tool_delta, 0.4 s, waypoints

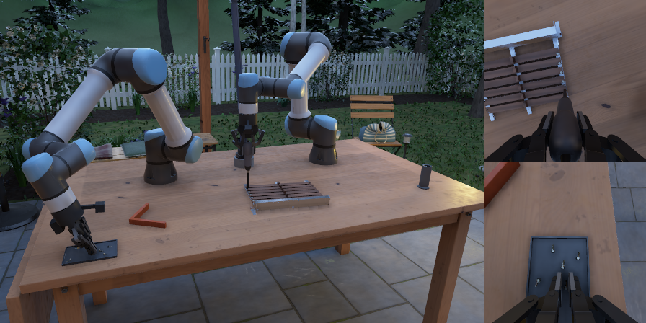R -443 582 929, 33 94 11, 31 0 -95, 9. L 26 427 1405, 1 100 -2, -100 1 1, 34. Camera 612, 0 32 95, 100 -1 0

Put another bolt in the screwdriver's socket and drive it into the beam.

R500500501500500501495 L500500504500500500490
